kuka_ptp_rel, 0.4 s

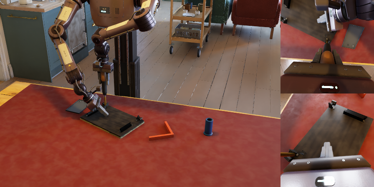R joints 52 10 -103 51 -35 20 -156, 428 64 31, -17 63 -76, 97 26 0, 0. L joints 82 13 -115 108 -66 -17 4, 322 16 176, 1 0 -100, 1 -100 0, 34. Torso joints 882. Base. Camera 1922 746 1007, -85 -27 -46, -30 95 -1

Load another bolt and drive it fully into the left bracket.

R: GRIP(0.3)
L: PTP_REL {A1 -0.05, A2 -0.04, A3 -0.03, A4 0.05, A5 0.01, A6 -0.07, A7 0.08}
L: GRIP(0.1)
